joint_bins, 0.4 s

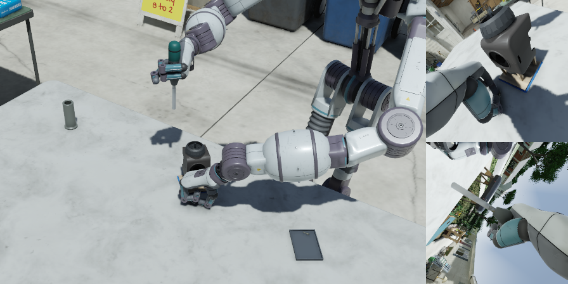R joints 32 45 -36 117 -9 -26 -30, 748 -194 378, 97 -25 0, 25 97 3, 0, tips 48 75 129, 29 48 84, 8 48 83. L joints 57 27 -71 72 69 -42 -20, 728 27 0, 0 0 -100, -55 83 0, 0, tips 24 -44 132, 28 -67 135, 9 -54 84. Torso joints 564. Base. Camera 1482 913 1112, -54 -59 -60, -76 64 5

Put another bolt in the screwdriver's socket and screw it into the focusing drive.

128 128 128 128 128 128 128 0 128 128 128 128 128 128 128 128 128 127 129 128 129 127 129 129 0 128 127 127 128 129 127 128 128 128 128 128 128 128
